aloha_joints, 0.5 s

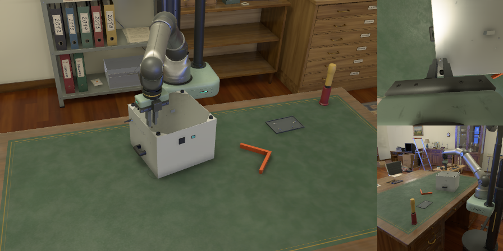R joints 25 46 6 52 -7 87 -36, 634 -253 223, -9 -1 -100, -27 96 1, 13. Torso joints 430. Base. Camera 1849 -495 1065, -78 25 -57, 29 96 2
[0.433, 0.808, 0.102, 0.899, -0.121, 1.513, -0.621, 0.12, 0.430, 0.000, 0.000, 0.000]

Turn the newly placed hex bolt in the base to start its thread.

[0.397, 0.878, 0.077, 0.802, -0.162, 1.609, -0.613, 0.12, 0.430, 0.000, 0.000, 0.000]
